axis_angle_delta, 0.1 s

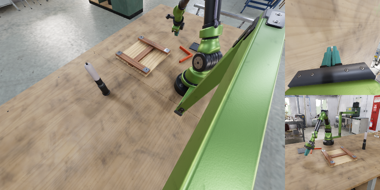R 305 -392 57, 4 -49 -87, 12 -86 50, 6. Camera 19 449 527, 29 -37 -88, -79 -61 0

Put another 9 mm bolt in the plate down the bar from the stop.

position: 4.3 2.1 0.4; rotation: 0.11 -0.40 -0.91 18.7; gripper: 0.0
